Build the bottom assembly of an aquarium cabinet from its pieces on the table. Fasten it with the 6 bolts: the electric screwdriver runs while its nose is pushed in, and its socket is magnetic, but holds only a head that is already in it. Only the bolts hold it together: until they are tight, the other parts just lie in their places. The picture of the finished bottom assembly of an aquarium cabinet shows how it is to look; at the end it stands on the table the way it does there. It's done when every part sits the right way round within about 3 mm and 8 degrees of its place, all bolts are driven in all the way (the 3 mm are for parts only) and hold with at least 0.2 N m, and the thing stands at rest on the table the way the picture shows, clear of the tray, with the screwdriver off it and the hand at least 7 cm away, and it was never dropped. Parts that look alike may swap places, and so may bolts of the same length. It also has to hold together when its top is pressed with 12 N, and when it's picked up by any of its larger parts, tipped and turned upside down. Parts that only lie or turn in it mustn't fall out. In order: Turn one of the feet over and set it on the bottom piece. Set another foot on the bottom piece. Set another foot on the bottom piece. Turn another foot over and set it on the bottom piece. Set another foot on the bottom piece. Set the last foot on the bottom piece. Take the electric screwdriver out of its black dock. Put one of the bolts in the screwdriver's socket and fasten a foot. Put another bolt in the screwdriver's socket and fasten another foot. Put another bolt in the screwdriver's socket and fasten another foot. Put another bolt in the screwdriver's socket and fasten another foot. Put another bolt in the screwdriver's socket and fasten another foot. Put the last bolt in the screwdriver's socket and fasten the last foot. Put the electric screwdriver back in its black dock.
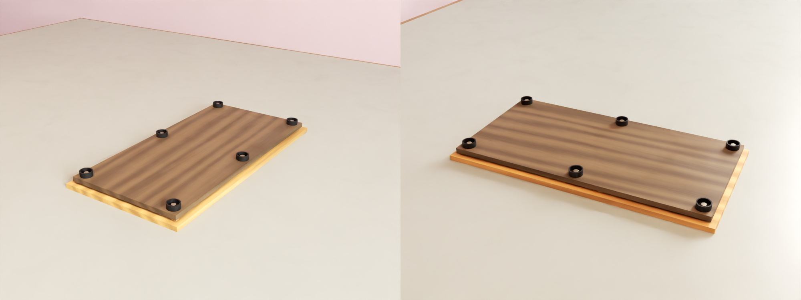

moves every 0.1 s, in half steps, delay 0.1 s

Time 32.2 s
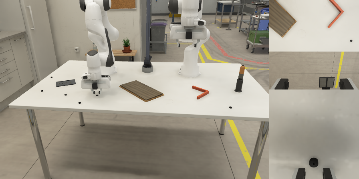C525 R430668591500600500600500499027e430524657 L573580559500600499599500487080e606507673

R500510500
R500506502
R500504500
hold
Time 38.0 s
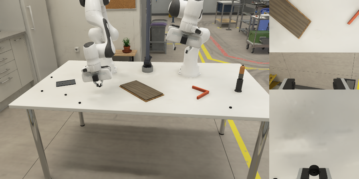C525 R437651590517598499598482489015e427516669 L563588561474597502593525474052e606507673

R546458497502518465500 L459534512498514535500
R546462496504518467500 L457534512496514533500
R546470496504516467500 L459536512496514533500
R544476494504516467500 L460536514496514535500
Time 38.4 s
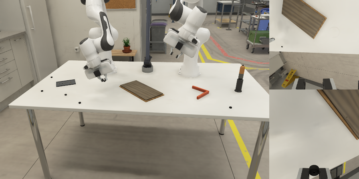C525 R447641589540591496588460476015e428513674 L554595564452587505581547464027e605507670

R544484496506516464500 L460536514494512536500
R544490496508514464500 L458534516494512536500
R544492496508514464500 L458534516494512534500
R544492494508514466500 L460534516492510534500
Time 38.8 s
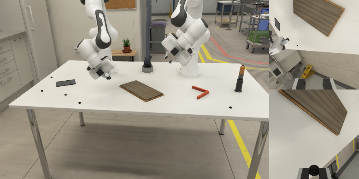C525 R456637589561579493573441465015e427513674 L545603567432573508563563454027e604508665

R542494494510512466500 L459534518491510536500
R544494496512512465500 L461534519490508536500
R544494494512512465500 L463534519492508536500
R544494494510510466500 L463532519490508534500
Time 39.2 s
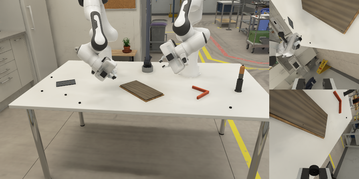C525 R465636587578562492552429454015e424516670 L536610571416554509541573446027e602511658

R542494496511510463500 L461532519490506534500
R542490494511510463500 L461532521491506536500
R542488494512508465500 L466534523491504536500
R542484494514506465500 L466534523489502537500
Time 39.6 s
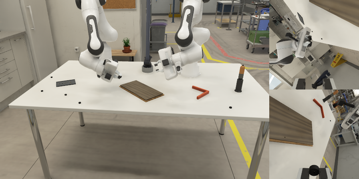C525 R475634586590542489529422444015e421519665 L528617575406532511519576438027e599515650

R540482497514504465500 L455532523488502535500
R542478496514504465500 L445532522490504532500
R550476497514504465500 L439524522493502528500
R560476495514504467500 L438518518495502519500
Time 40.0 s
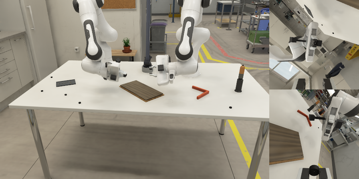C525 R484630585597519489508424436015e417523660 L519624580401509512498572431027e596522639

R568482491509504474500 L449508511
R570488491507502482500 L469502506500500502500
R552496494 L488500502
R532498496502500498500
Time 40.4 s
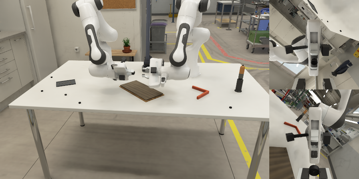C525 R497626584599501487492429430015e417528654 L508626582401501513491570430027e592526634

hold
R504502501 L500500500
hold
hold
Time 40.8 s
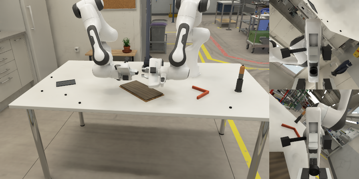C525 R502626583599500487491430429015e418529653 L508626583401501513492571430027e592526634

hold
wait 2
L494498501
L484498501
L476498502
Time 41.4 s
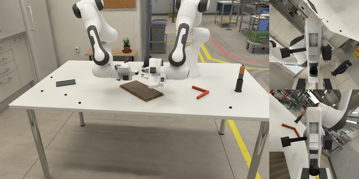C525 R502626583599500487491430429015e418529652 L507626583401501513492571430027e592526634

L478500504
L484500503
L490500502
L494500501
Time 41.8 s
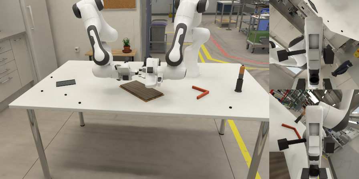C525 R502626583599500487491430429015e418529652 L503626583401501513491571430027e590527634

L496500501
hold
L498500500
hold
L498500500
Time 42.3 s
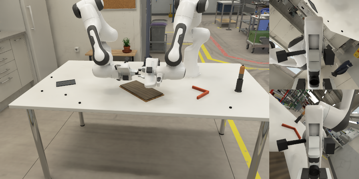C525 R502626583599500487491430429015e418529653 L502626583401501513492571430027e590527634

L498500500500500500490
hold
hold
hold
L502500500500500500494
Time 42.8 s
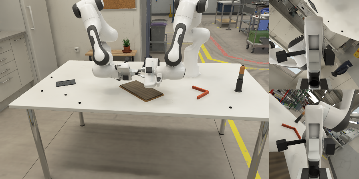C525 R502626583599500487491430429015e418529653 L502626583401501513492571430017e590527634

hold
L500500500500500500494
hold
L500500500500500500494
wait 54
R500500500500500500514
R500500500500500500512
hold
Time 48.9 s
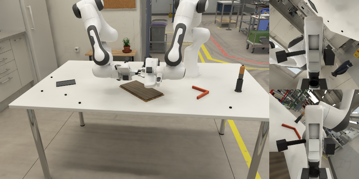C525 R502626583599500487491430429015e418529652 L502626583401501513492571430015e590527634

hold
R496500501 L504500497
R482500503 L513504495499500496500
R460502503498500502500 L521508492500500488500
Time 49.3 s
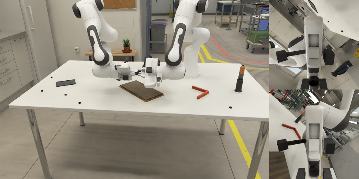C525 R501626584599500487491430429027e418529653 L502626583401501513492571430015e590527634

R431510501500500510500 L520516486502498477500
R412516498499500518500 L513522483502498467500
R413522492499498529500 L509526484501500461500
R422528486500498535500 L509524484501498461500
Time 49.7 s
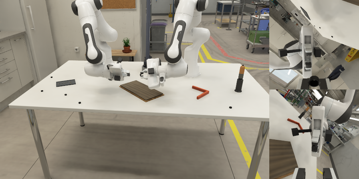C525 R486628584599510487498429430027e415527656 L506630580403519512505572431015e590525636

R432530482501498536500 L511522484501498461500
R434532482499498539500 L514520487501498459500
R434532482499498539500 L517518491499496460500
R432530482499498539500 L521516494499496462500
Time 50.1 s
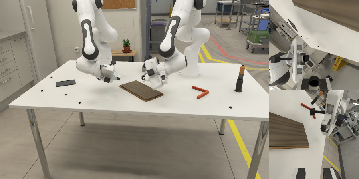C525 R471635580593535489518431430027e416524660 L509634577412545511526568432015e588523640

R434528482501498538500 L524518498501496461500
R434528482501498538500 L527516501501496461500
R434530482499498539500 L527516505499496460500
R432532482499498539500 L530516507499496460500
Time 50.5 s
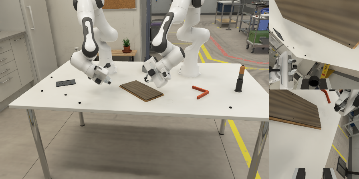C525 R456641577580559490537439430027e418523661 L515638577427568509546558433015e587520645

R432532484501496538500 L532516510499496462500
R432532484501496540500 L537518515499494462500
R434530482501496540500 L538520519499494462500
R434528482501496538500 L541526523497494460500
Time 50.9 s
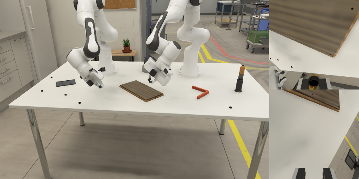C525 R441648573561579493554452431027e419523659 L522641579448586505563542435015e585518649

R432530482501496538500 L544534526497496460500
R432530482501496538500 L544536528497496462500
R432530482503496538500 L546538530499494462500
R432530484503496538500 L547540532497494464500
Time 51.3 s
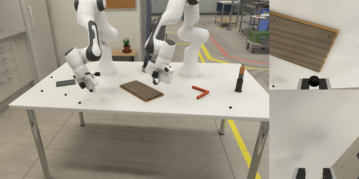C525 R427654570538592496567469432027e421525656 L531648584474597502575522437015e583517653

R432528482501496538500 L544538528496494466500
R434526482503494538500 L535532524497496472500
R440524485502494534500 L526522518498498480500
R453520486501496528500 L516514511500498488500
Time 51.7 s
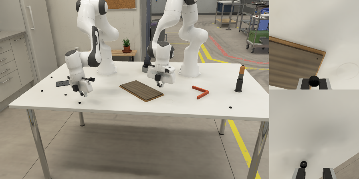C525 R412659566513599499575490434027e424529651 L539655589496600499580503440015e579518655

R468514492500498520500
R483510495500498512500
R491504498
hold
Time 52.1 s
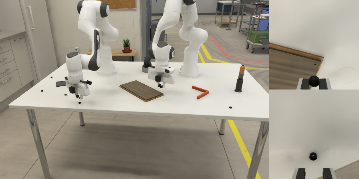C525 R406662565501600500576500436027e427532648 L540656590499600499580500441015e577519656

hold
hold
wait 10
R500506500 L500508500
R500514500 L500518500
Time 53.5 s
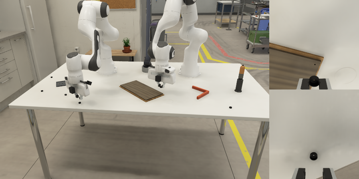C525 R406662565500600500576500436027e427533648 L540656590499600499580500441015e577519656

R500526502 L500530498
R498532500 L499540496
R498530500 L499536496
R500522500 L500526498500500500500e480518490
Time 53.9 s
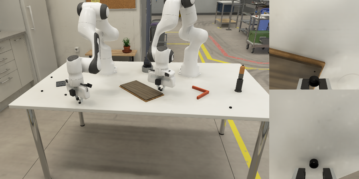C525 R405668565500600500576500436027e427535646 L540663590500600500580500441015e574522653

R500510500 L500514498
R498508500 L500508498
R498504500 L500504498
R500504500 L500502500
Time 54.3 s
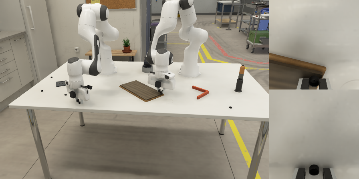C525 R405670565500600500576500436027e427537644 L540666589500600499580500441015e571524651

L500502500
R500502500500500500490 L500502500
L500502500
R500500500500500500484 L500502500
